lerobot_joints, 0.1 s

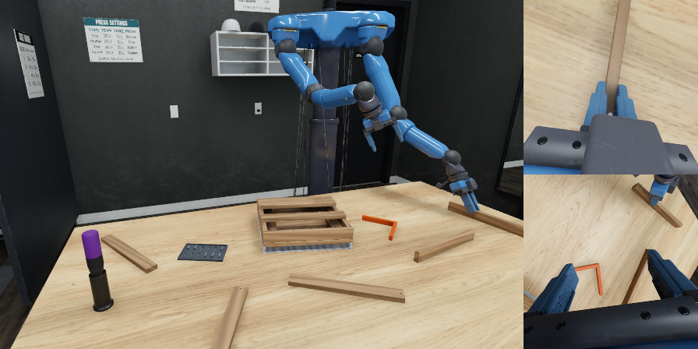R joints -36 49 52 27 -89 47, 553 252 1073, -12 48 -87, 19 87 45, 93. L joints 45 24 44 6 -33 -9, 500 624 801, 44 37 -82, 64 -77 0, 15. Torso joints 794. Base. Camera 1814 15 1317, -93 -20 -30, -20 98 -1
{"right_j1.pos": -35.8, "right_j2.pos": 48.7, "right_j3.pos": 51.8, "right_j4.pos": 27.4, "right_j5.pos": -88.7, "right_j6.pos": 47.4, "right_grip.pos": 99, "left_j1.pos": 45.3, "left_j2.pos": 23.6, "left_j3.pos": 43.9, "left_j4.pos": 5.6, "left_j5.pos": -33.2, "left_j6.pos": -9.4, "left_grip.pos": 16, "t1.pos": 793.6, "forward.pos": 0.0, "left.pos": 0.0, "turn_left.pos": 0.0}

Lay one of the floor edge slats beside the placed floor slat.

{"right_j1.pos": -35.8, "right_j2.pos": 47.5, "right_j3.pos": 55.1, "right_j4.pos": 24.0, "right_j5.pos": -91.1, "right_j6.pos": 52.3, "right_grip.pos": 65, "left_j1.pos": 45.2, "left_j2.pos": 21.7, "left_j3.pos": 49.7, "left_j4.pos": 5.0, "left_j5.pos": -36.8, "left_j6.pos": -8.5, "left_grip.pos": 0, "t1.pos": 793.7, "forward.pos": -0.1, "left.pos": 0.1, "turn_left.pos": 0.0}
